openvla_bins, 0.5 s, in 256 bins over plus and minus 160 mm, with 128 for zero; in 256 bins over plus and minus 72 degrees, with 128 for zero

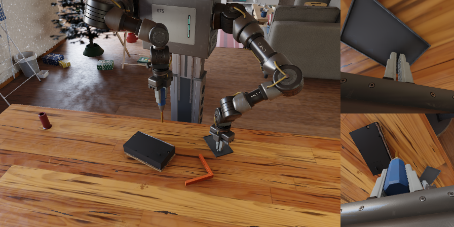R -39 -69 1083, 1 79 62, 61 -50 62, 34. L 244 168 1188, 1 78 62, 68 45 -58, 6. Base. Camera 892, -2 -78 -62

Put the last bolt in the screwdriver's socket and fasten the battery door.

128 128 128 128 128 128 0 130 130 130 128 132 131 25 128 128 128
